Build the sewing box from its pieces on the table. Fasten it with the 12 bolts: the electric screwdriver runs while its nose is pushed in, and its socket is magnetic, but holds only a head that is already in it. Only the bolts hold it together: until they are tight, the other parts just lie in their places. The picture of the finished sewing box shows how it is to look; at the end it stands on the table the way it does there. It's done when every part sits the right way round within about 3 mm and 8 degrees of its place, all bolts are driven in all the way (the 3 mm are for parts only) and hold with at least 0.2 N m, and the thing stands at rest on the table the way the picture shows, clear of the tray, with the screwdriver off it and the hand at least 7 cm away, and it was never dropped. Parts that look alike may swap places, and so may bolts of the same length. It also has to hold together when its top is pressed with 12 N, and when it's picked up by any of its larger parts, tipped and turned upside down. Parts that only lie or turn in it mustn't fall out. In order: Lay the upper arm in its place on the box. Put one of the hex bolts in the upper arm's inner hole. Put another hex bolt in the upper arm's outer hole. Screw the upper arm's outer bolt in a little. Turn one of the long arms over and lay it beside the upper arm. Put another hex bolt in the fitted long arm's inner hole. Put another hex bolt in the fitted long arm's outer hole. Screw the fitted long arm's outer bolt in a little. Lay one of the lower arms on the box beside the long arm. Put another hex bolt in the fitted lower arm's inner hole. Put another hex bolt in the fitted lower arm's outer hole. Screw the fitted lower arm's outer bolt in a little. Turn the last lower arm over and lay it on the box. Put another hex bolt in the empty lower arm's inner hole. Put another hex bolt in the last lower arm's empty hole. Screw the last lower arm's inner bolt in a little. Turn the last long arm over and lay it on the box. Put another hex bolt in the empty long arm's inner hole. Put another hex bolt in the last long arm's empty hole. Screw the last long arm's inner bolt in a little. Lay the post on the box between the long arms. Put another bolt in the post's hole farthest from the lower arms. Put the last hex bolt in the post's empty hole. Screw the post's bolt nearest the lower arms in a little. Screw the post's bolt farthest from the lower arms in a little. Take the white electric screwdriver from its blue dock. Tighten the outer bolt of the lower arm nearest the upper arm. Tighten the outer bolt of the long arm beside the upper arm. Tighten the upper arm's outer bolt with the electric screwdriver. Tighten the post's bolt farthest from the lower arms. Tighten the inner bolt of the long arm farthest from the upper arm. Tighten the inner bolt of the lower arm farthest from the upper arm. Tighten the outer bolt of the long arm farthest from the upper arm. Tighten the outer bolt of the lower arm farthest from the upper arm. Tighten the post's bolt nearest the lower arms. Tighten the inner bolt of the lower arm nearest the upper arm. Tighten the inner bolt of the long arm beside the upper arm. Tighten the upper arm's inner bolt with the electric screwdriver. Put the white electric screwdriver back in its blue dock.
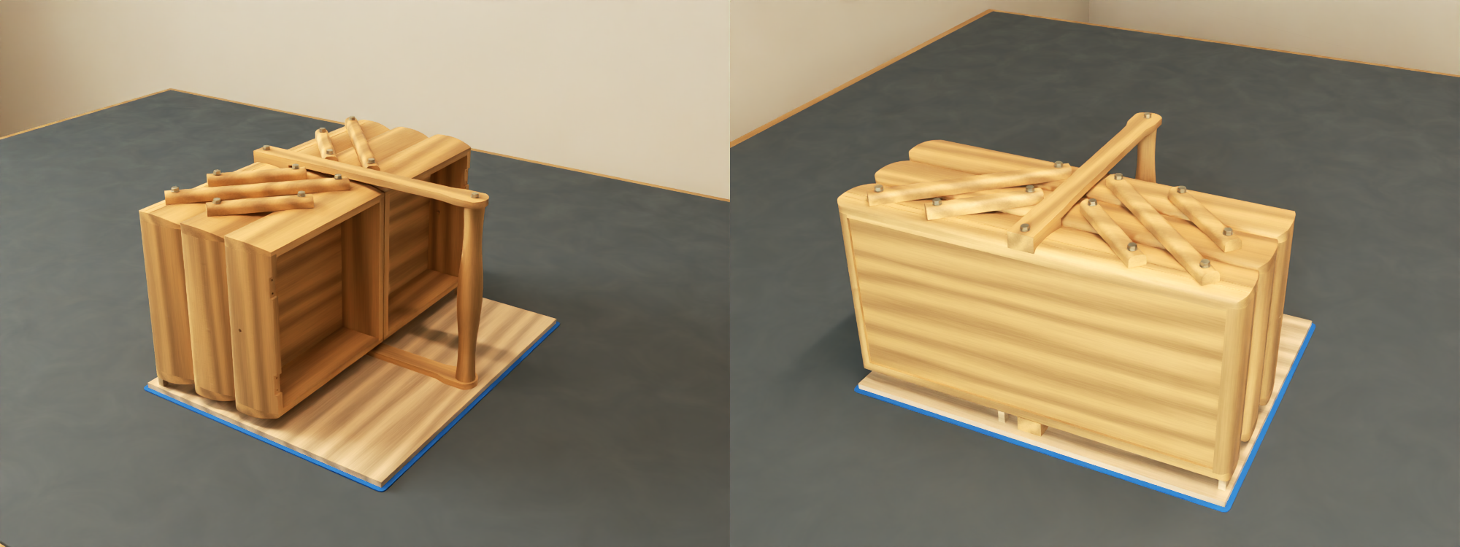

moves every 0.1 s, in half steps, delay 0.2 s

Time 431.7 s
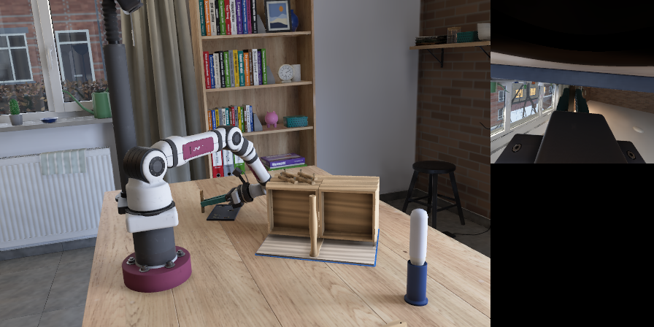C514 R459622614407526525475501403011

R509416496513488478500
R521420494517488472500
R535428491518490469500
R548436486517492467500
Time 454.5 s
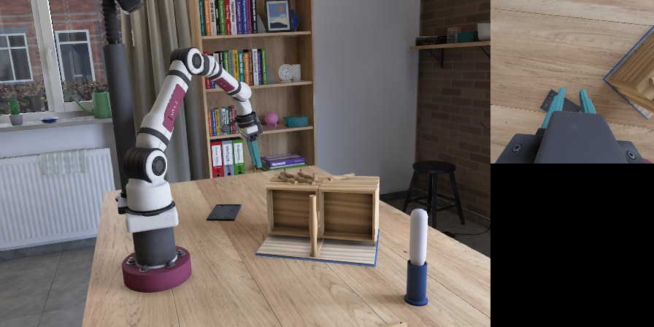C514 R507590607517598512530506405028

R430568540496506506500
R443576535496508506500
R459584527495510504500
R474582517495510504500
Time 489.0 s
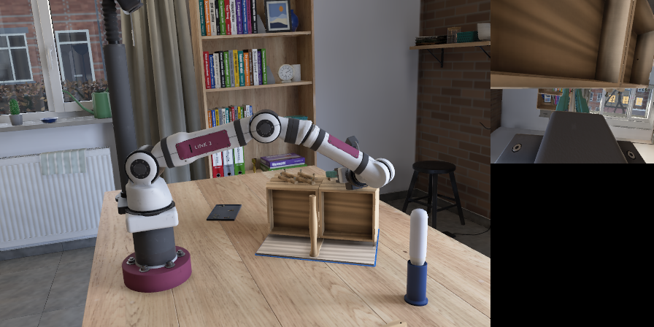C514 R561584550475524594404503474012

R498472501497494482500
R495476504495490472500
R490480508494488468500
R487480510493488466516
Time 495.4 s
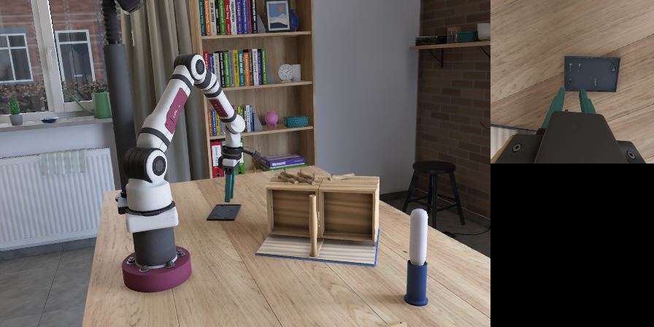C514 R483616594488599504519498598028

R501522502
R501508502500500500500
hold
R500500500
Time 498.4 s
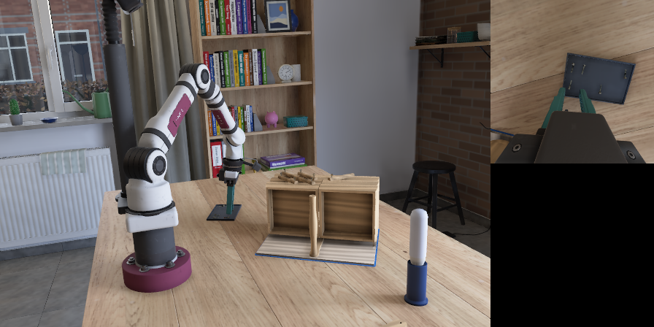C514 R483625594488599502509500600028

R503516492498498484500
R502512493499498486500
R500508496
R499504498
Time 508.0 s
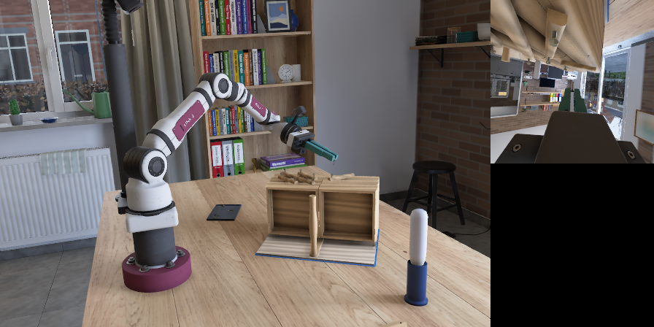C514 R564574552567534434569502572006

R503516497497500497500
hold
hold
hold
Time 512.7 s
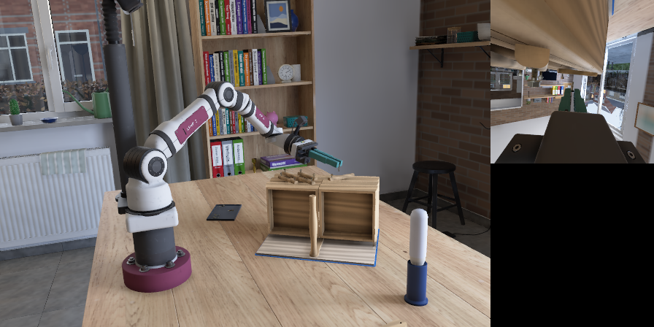C514 R567578550569524431570501571006

R530502512
R523502510
R516504509
R511508506
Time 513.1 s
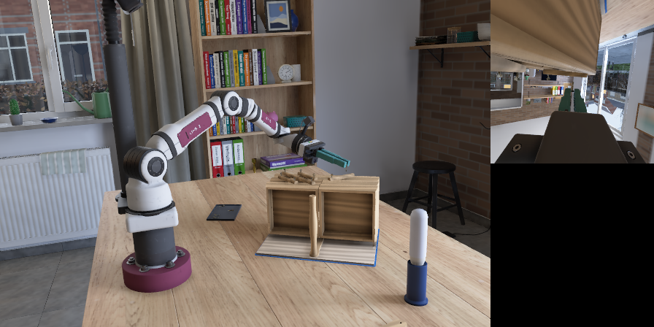C514 R572579552568524431571501570006

R506510504
R503508503
R503506503
hold
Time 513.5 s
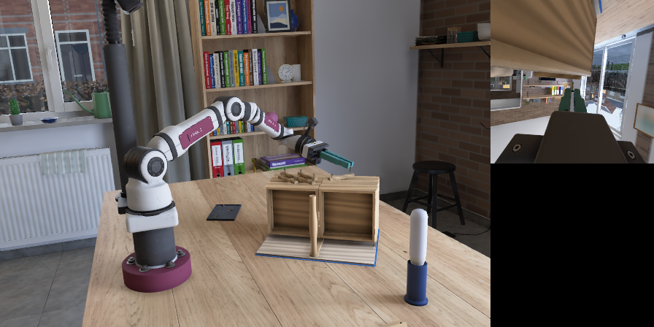C514 R576580554568524431571501571006

R501504502
R500504500
R500506500
R500506500
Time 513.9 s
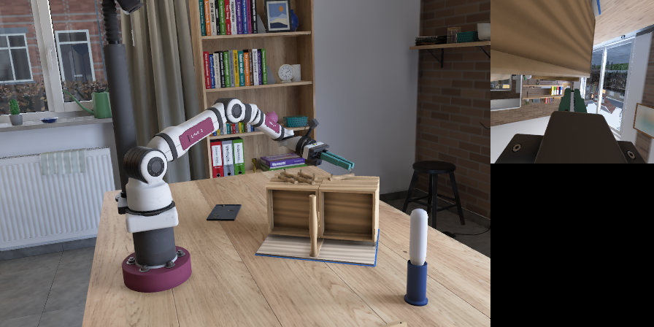C514 R576581554569524431571501571006

R500508500
hold
R499508498
hold
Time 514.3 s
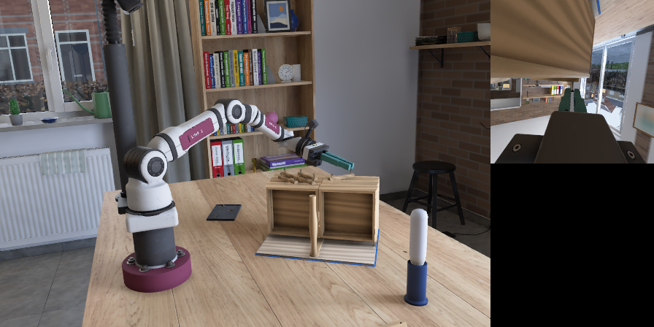C514 R576581554569523431570501571006

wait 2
R499506498
R500502500
R502502499
R504502499
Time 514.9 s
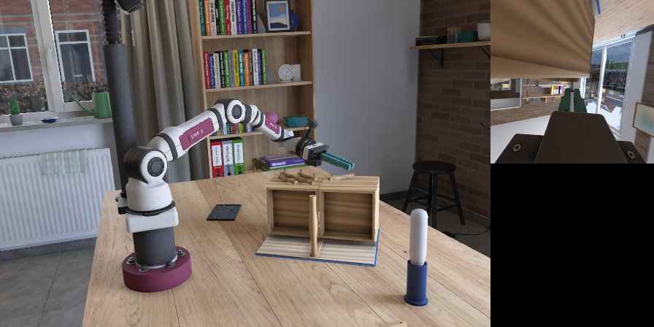C514 R576581554569523431570501571006

hold
R501498502
hold
R499500503
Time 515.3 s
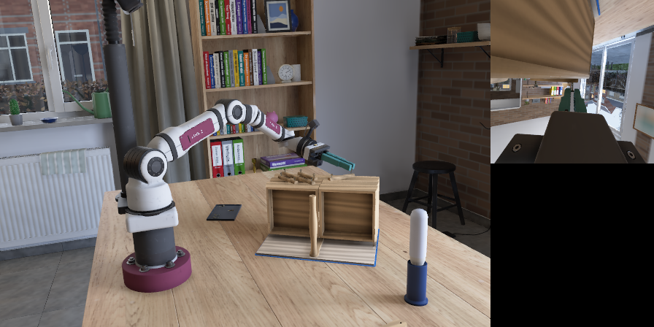C514 R577582554569524431571501571006

R498502501
R496500500
hold
R499500498
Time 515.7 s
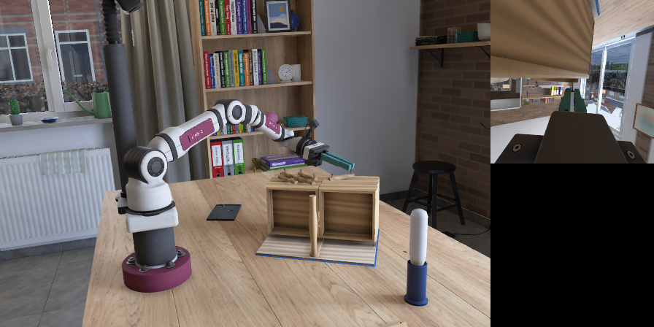C514 R576582554569524431571501571006

R503500497
hold
R502498499
hold
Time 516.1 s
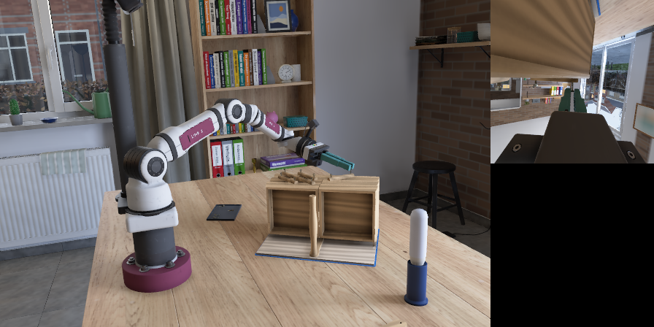C514 R576582554569524431571501571006

R501500502
R499502503
hold
R498502501
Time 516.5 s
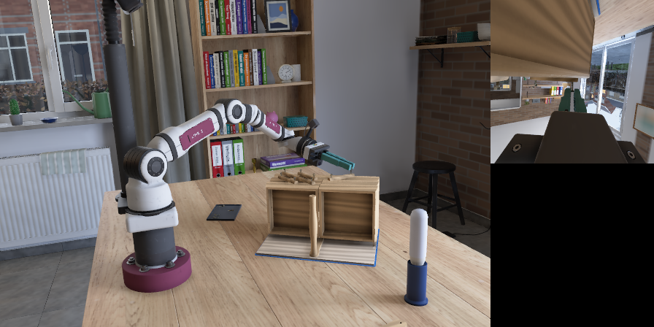C514 R576581554569524431571501571006

hold
R500500500
hold
hold
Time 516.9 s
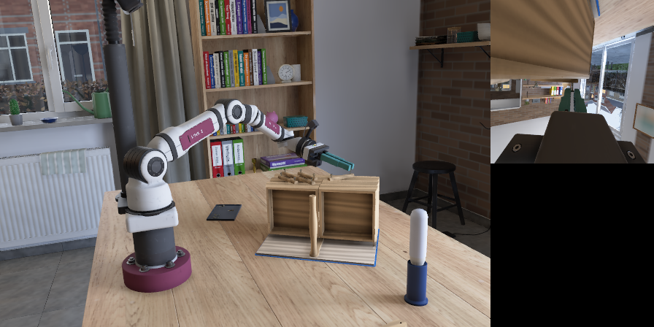C514 R576582554569524431571501571006

R500502500
R500506500
R500510500
R500508500
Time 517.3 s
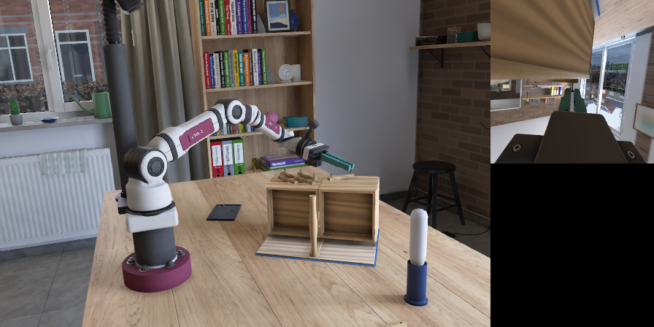C514 R576582554569524431571501571006

R500506500
R500506500
hold
R497502499
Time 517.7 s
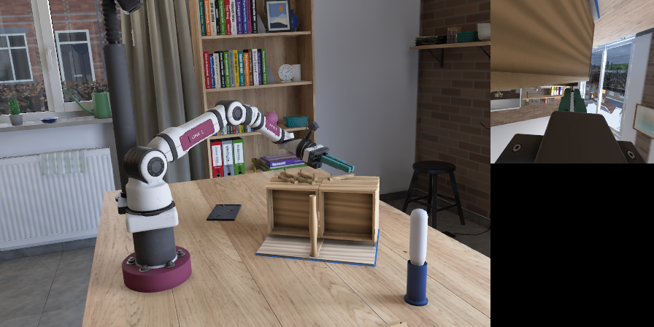C514 R576584554569524431571501571006

hold
R501502502
R503502501
R501502497
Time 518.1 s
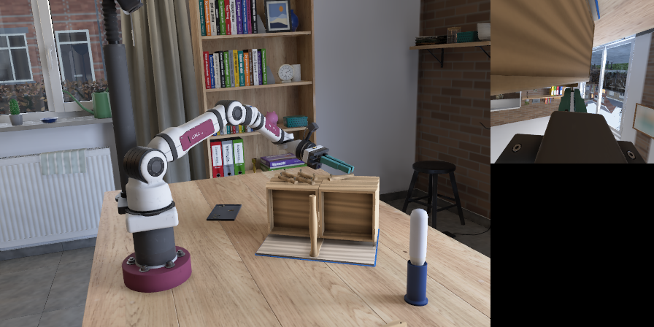C514 R576584554569524431570501571006

R499500498
R500500500
hold
R499500498
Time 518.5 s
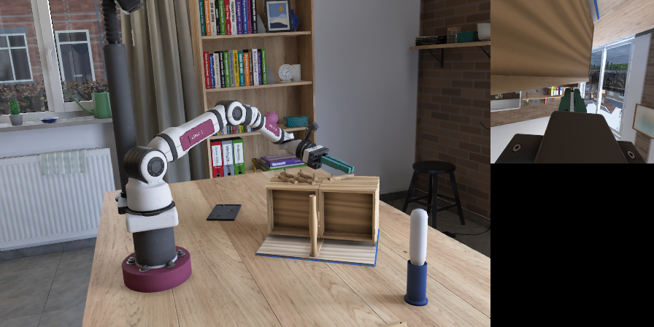C514 R576584554569524432570501571006

R499502498
R499504498
hold
hold
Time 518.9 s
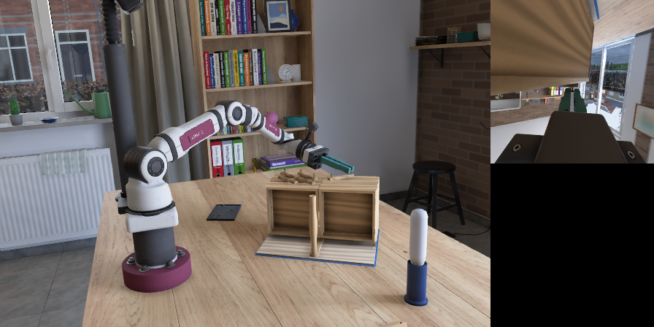C514 R576584554569524432570501571006

hold
hold
hold
hold
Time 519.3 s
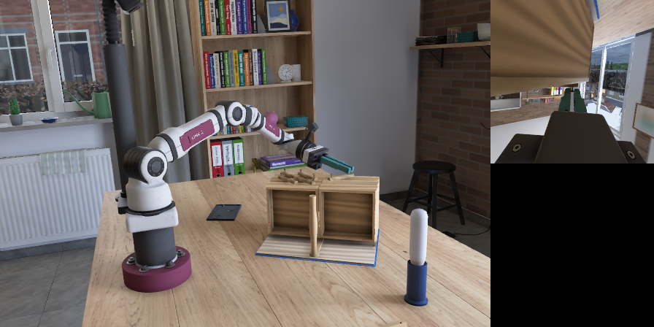C514 R576584554569524432570501571006

hold
hold
hold
hold
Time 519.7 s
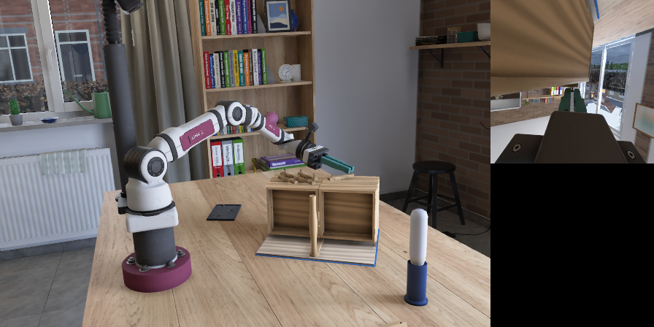C514 R576584554569524432570501571006

hold
hold
hold
hold
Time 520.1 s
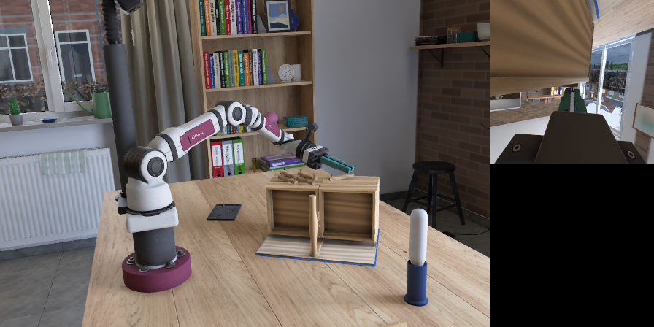C514 R576584554569524432570501571006

hold
hold
hold
hold
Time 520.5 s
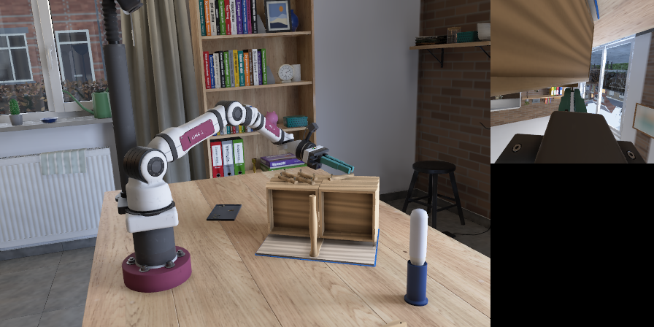C514 R576584554569524432570501571006

hold
hold
hold
hold
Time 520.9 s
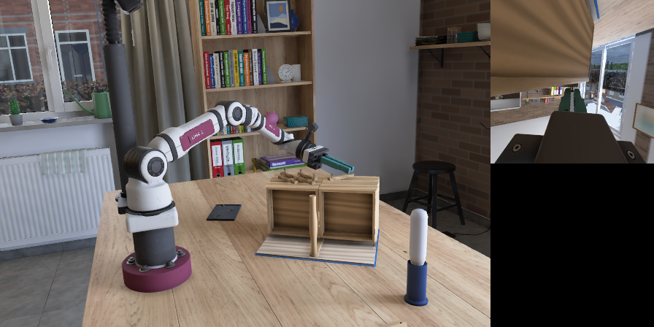C514 R576584554569524432570501571006

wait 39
R499504498500500500514
R499502498500500500506
R501500497
hold
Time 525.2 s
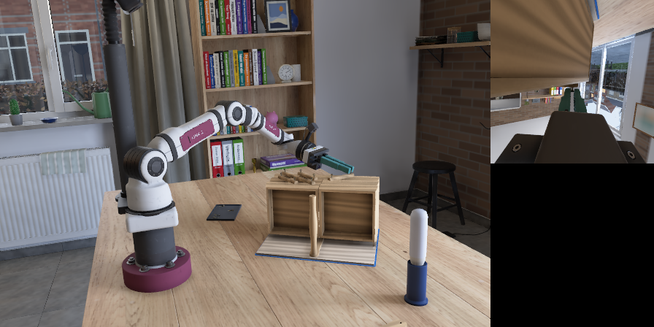C514 R576584554569523432570500571010

R501498502
R501496502
R498490501501500502500
R495480498502502506500
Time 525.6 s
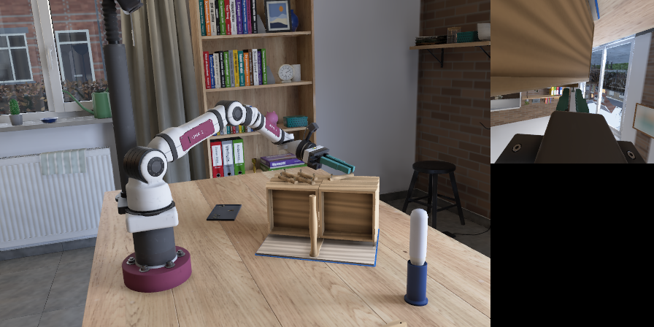C514 R576584554569524432570501571012

R490478497506504510500
R488484496512508521500
R486492497515508528500
R488494496519506531500
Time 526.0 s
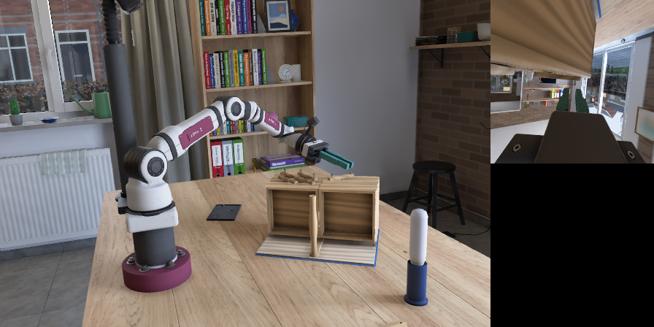C514 R575580554566530431572502570012

R487496494519504533514
R484498493519502533500
R486496492521500532500
R487496494521500532500
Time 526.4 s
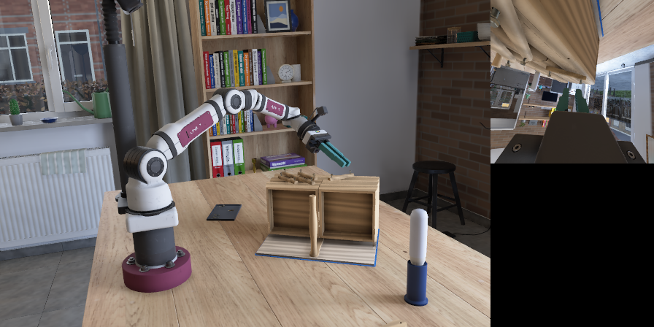C514 R572579553554553434573510568012

R488498496523498532500
R487498494523494532500
R487498494524492529500
R488500496524492529500
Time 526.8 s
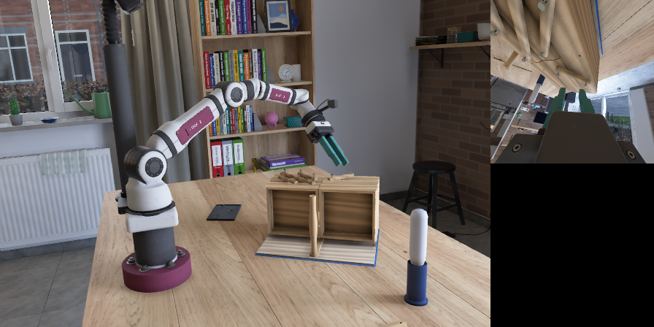C514 R569579552539574445569516571026

R487502494524492529500
R485502495525490527500
R485502495527490526500
R484500493527488526500
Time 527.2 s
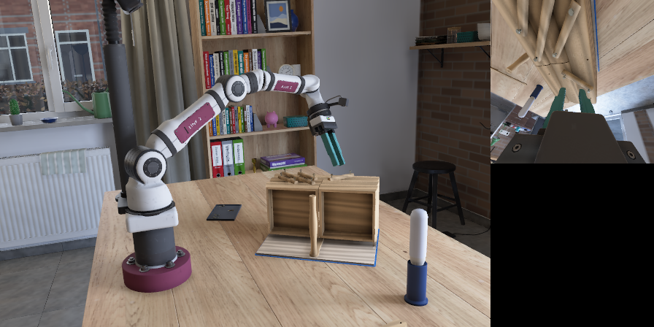C514 R566579551525589462561517578026

R484502493528488523500
R485502495530488521500
R487504494529488519500
R490504495526490516500
